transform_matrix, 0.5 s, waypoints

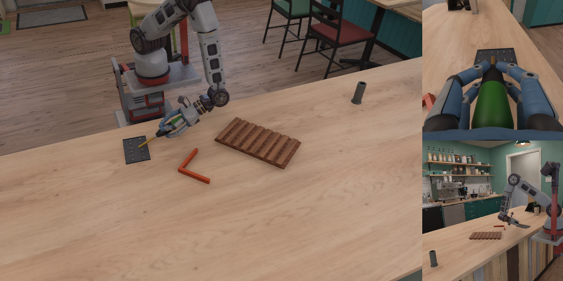R 722 -62 74, -3 -89 -45, -100 6 -6, 9, tips 20 -11 146, 18 14 146, -18 13 145, -18 -12 146. Base. Camera 1757 -284 928, -70 28 -66, 38 93 0
matrix: -0.085 -0.996 -0.029 0.722 -0.446 0.064 -0.893 -0.062 0.891 -0.063 -0.449 0.074; gripper: 0.009; thumb: 0.020 -0.011 0.146; index: 0.018 0.014 0.146; middle: -0.018 0.013 0.145; ring: -0.018 -0.012 0.146
base: 0.000 0.000 0.000

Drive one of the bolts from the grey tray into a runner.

matrix: -0.011 -1.000 -0.028 0.722 -0.428 0.030 -0.903 -0.060 0.904 0.002 -0.428 0.070; gripper: 0.000; thumb: 0.019 0.003 0.139; index: 0.018 -0.010 0.135; middle: -0.018 -0.006 0.136; ring: -0.018 0.010 0.135
